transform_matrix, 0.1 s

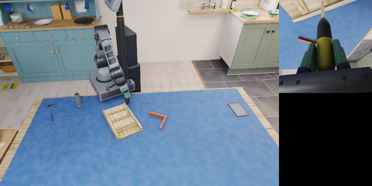R 47 447 232, -28 4 -96, -15 -99 0, 32. Base. Camera 454 1475 1085, -35 -71 -61, -89 46 -3
matrix: 0.947 -0.154 -0.283 0.047 -0.149 -0.988 0.042 0.447 -0.286 0.002 -0.958 0.232; gripper: 0.032
base: 0.000 0.000 0.000

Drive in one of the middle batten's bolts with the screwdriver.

matrix: 0.947 -0.153 -0.282 0.046 -0.147 -0.988 0.042 0.446 -0.285 0.001 -0.959 0.230; gripper: 0.000
